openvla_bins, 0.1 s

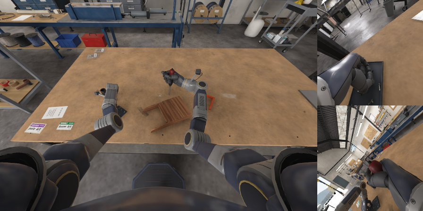R 12 -166 621, -97 17 -17, -23 -83 51, 0, tips 35 65 103, 20 38 68, 5 37 68, -9 32 64, -22 31 61. L -348 97 787, -11 56 82, 11 -81 57, 0, tips 18 -40 105, 19 -53 106, 7 -43 65, -10 -41 58, -21 -41 53. Base. Head 0 55. Camera 698, 0 -57 -82

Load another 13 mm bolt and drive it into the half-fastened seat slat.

128 128 128 128 128 128 0 128 128 128 128 128 128 128 128 128 128 128 128 128 128 128 128 128 128 128 128 128 0 128 128 128 128 128 128 128 128 128 128 128 128 128 128 128 128 128 128 128 128
